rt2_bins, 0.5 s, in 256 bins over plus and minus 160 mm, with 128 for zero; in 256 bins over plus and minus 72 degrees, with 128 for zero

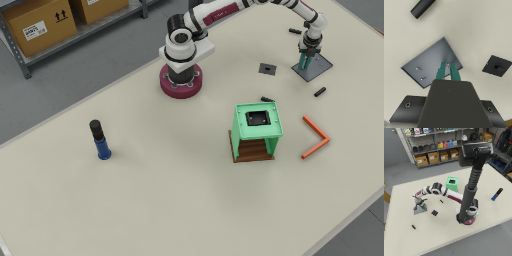R 247 433 784, 0 0 -100, -63 -78 0, 12. Camera 899 -643 2135, -43 33 -84, 61 79 0

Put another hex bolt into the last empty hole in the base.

0 128 125 140 151 171 133 218
